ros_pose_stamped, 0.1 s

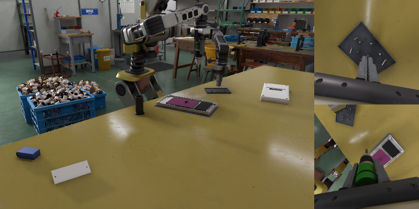R 418 -104 271, 1 0 -100, 87 -50 1, 37. L 473 104 46, -3 -7 -100, 39 92 -8, 2. Base. Camera 955 -1370 490, -50 79 -36, 85 53 0
right_pose: {position: {x: 0.4183, y: -0.1039, z: 0.2713}, orientation: {x: 0.866, y: 0.500, z: 0.003, w: 0.003}}
right_gripper: {position: 0.0370}
left_pose: {position: {x: 0.4727, y: 0.1041, z: 0.0459}, orientation: {x: -0.201, y: -0.979, z: 0.038, w: 0.006}}
left_gripper: {position: 0.0017}
base: {forward: 0.0000, left: 0.0000, turn_left: 0.000}

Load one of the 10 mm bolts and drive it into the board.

right_pose: {position: {x: 0.4180, y: -0.1035, z: 0.2728}, orientation: {x: 0.866, y: 0.501, z: 0.003, w: 0.004}}
right_gripper: {position: 0.0270}
left_pose: {position: {x: 0.4669, y: 0.0913, z: 0.0712}, orientation: {x: -0.119, y: -0.984, z: 0.126, w: 0.044}}
left_gripper: {position: 0.0003}
